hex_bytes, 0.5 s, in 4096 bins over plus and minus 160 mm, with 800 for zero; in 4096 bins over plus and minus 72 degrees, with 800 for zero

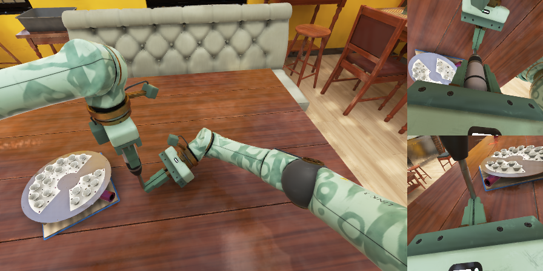R -155 500 286, -80 30 -52, -55 0 84, 1. L -164 354 281, 0 100 0, 55 0 -83, 32. Base. Head -8 46. Camera 1303, 0 72 70, 100 0 0

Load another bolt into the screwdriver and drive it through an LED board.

7F8806804800800800D10800800800800800800CBD800800800800800
